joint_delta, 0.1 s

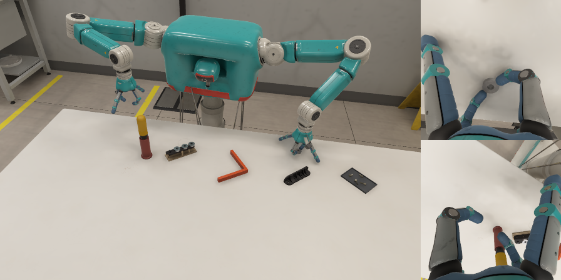R joints 84 82 -75 134 98 -82 -8, 339 -279 930, 0 0 -100, 21 98 0, 38, tips 0 -26 111, 96 0 109, 0 26 111, -96 0 108. L joints 24 105 -63 132 -107 50 14, 240 458 761, 0 0 -100, 87 -50 0, 26, tips 0 20 111, 96 0 109, 0 -20 111, -96 0 108. Torso joints 386. Base. Camera 1302 339 1649, -74 -20 -64, -27 96 2

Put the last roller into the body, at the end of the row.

R500500500500500500500501t500500500i499500500m500500500r501500501 L500500500499503501497495t500498499i498500502m500505498r504500503
